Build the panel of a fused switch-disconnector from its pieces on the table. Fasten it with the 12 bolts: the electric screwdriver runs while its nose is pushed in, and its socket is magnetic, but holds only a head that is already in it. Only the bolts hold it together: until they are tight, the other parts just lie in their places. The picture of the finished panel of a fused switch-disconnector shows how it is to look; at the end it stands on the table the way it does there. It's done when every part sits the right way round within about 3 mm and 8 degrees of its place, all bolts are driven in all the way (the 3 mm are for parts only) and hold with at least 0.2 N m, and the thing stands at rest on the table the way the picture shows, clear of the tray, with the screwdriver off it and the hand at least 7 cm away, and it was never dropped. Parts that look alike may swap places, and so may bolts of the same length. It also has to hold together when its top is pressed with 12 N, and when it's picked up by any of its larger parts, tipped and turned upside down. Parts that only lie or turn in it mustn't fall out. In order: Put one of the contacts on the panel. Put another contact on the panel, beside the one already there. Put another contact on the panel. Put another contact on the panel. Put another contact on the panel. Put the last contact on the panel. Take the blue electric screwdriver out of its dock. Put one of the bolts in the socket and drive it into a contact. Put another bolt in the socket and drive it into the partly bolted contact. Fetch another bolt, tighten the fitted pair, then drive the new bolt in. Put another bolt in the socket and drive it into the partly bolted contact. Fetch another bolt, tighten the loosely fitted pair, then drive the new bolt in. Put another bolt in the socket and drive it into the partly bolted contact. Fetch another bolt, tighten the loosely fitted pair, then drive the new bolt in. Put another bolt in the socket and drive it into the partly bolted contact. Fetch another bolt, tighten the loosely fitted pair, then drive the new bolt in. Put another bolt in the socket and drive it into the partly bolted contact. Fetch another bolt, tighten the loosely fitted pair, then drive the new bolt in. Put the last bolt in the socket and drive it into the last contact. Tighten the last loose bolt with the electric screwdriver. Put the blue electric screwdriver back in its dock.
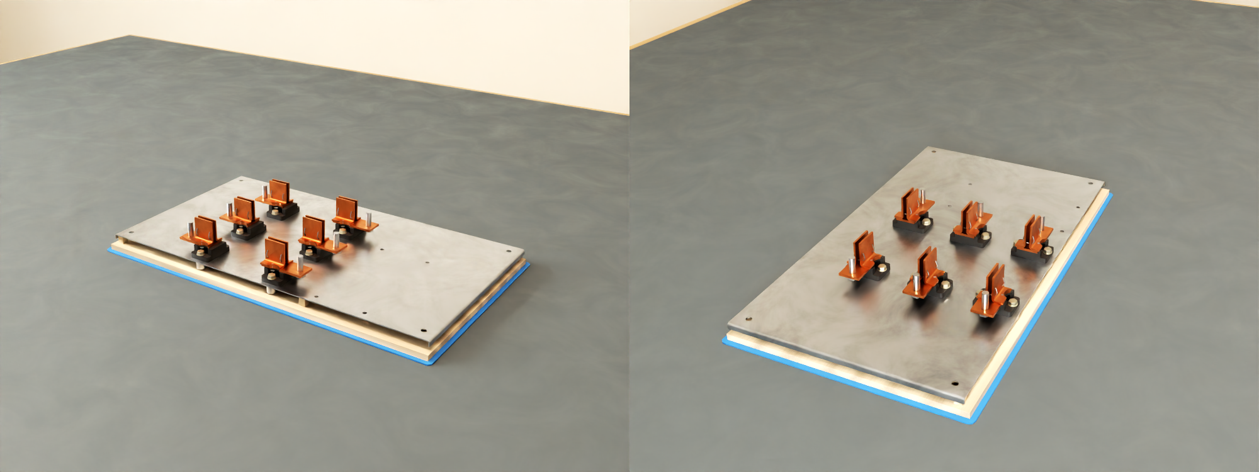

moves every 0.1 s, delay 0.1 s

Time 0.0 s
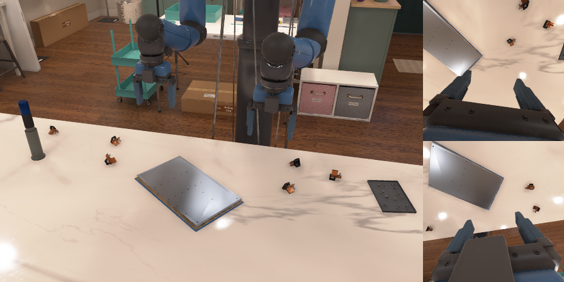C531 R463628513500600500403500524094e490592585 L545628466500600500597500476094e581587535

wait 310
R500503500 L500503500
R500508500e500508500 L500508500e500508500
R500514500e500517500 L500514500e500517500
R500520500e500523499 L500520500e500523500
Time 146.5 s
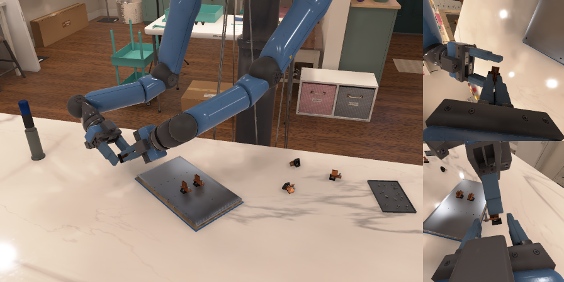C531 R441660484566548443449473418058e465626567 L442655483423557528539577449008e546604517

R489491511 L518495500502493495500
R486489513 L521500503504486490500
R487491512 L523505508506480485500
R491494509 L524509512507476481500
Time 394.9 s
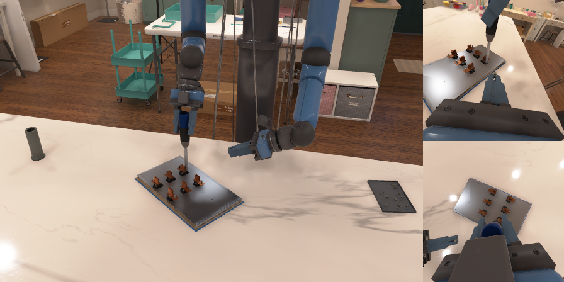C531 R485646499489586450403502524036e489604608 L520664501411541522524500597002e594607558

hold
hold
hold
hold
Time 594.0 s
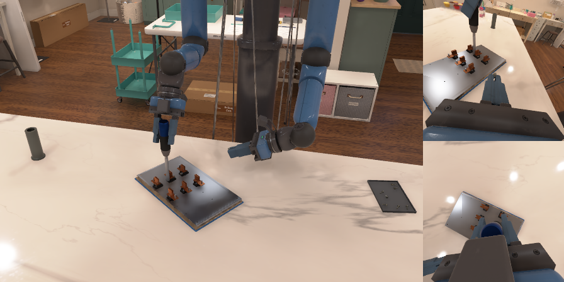C531 R470647486488586450403500524035e491607594 L520665501411541521524500597003e594607558

hold
hold
hold
hold
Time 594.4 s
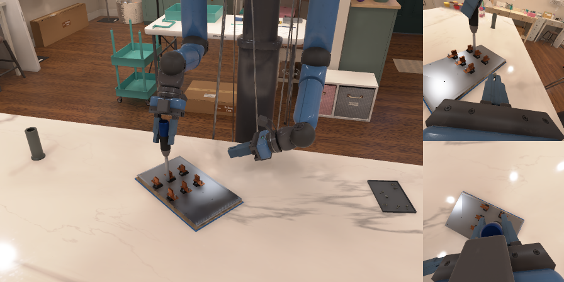C531 R471647486488586450403500524035e491607594 L520665501411541521524500597003e594607558

hold
hold
hold
hold
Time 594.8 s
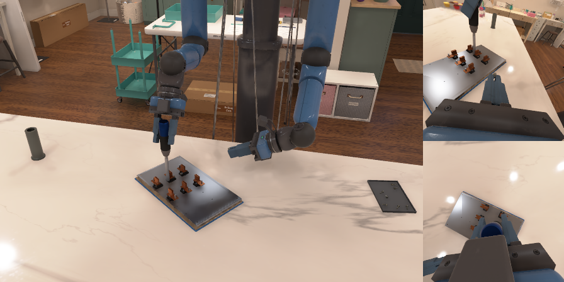C531 R471647486488586450403500524035e491607594 L520665501411541521524500597003e594607558

hold
hold
hold
hold
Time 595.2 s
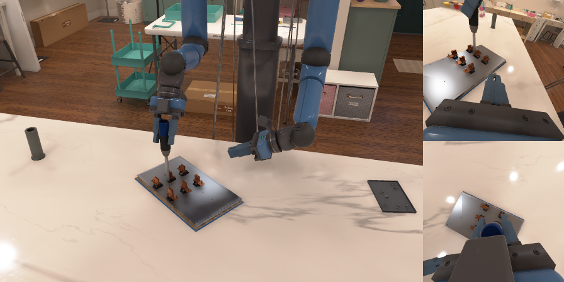C531 R471647486488586450403500524035e491607594 L520665501411541521524500597003e594607558

hold
hold
hold
hold
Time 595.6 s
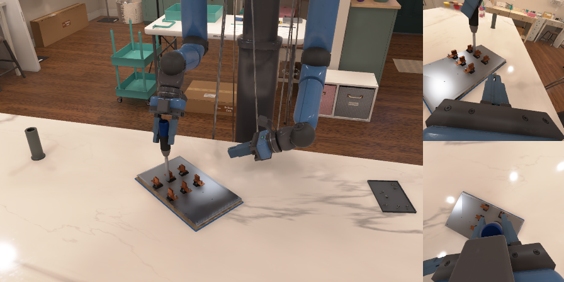C531 R471647486488586450403500524035e491607594 L520665501411541521524500597003e594607558

hold
hold
hold
hold
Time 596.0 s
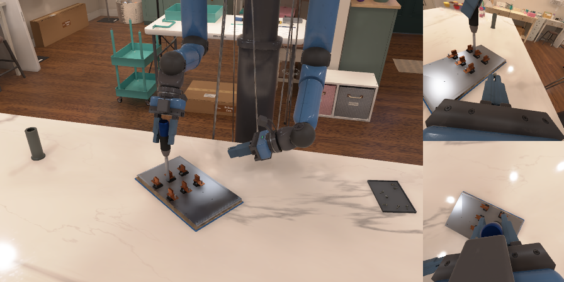C531 R471647486488586450403500524035e491607594 L520665501411541521524500597003e594607558

hold
R500500500
R501498500
R501496500
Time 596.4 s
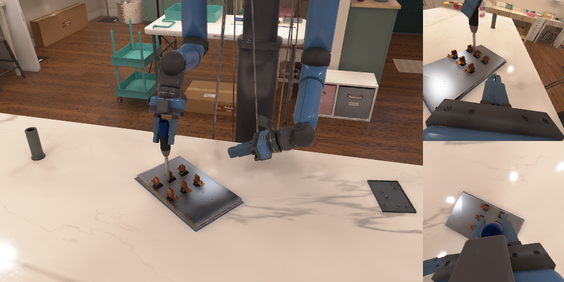C531 R471647486488586450403500524035e491607594 L520665501411541521524500597003e594607558

R500495500
R500494500
hold
hold
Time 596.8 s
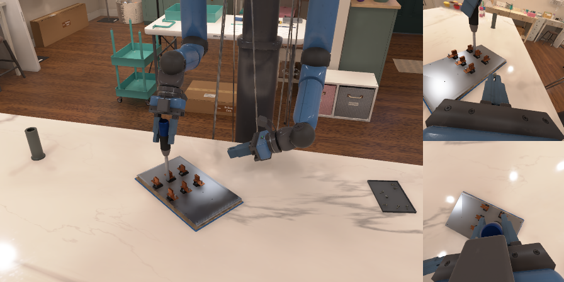C531 R471646486488586451403500524035e491607593 L520665501411541522524500597003e594607558

hold
R500499500
hold
hold
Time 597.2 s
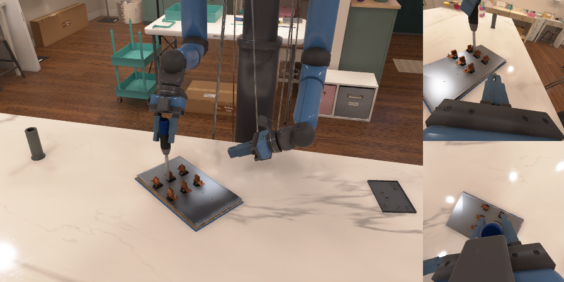C531 R471645486488586451403500524035e491607593 L520665501411541521524500597003e594607558

hold
hold
hold
hold
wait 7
